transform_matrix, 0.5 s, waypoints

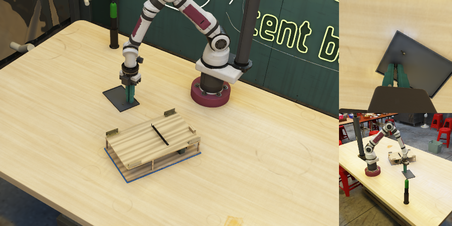R 240 -256 17, 3 1 -100, 1 -100 -1, 6. Camera 1498 624 1301, -66 -36 -66, -52 85 5
matrix: 1.000 0.008 0.029 0.240 0.008 -1.000 0.006 -0.256 0.029 -0.006 -1.000 0.017; gripper: 0.006

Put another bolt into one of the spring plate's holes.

matrix: 1.000 0.006 0.030 0.240 0.006 -1.000 0.006 -0.257 0.030 -0.005 -1.000 0.015; gripper: 0.021
